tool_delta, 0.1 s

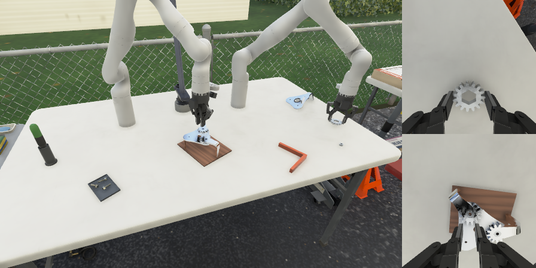R -5 552 890, -1 100 -1, 73 0 -69, 22. L 697 626 1022, 0 100 0, 92 0 -39, 55. Camera 679, 0 58 82, 100 0 0

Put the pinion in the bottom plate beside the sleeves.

R464493494500500505539 L478470491501500516485
